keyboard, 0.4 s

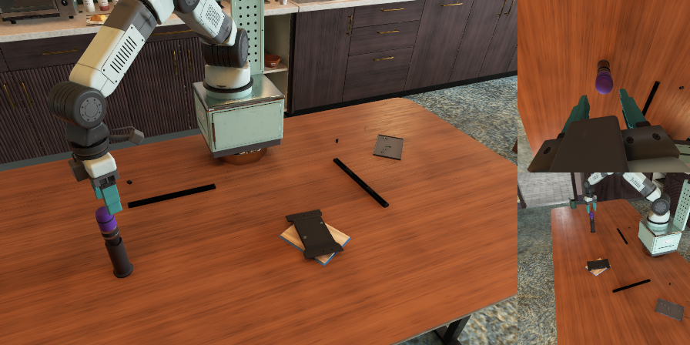R -327 519 607, -1 100 0, -64 0 77, 57. Camera 1505, 0 59 80, 100 1 0

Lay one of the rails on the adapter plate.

> d69 f13 w53 e5 x9
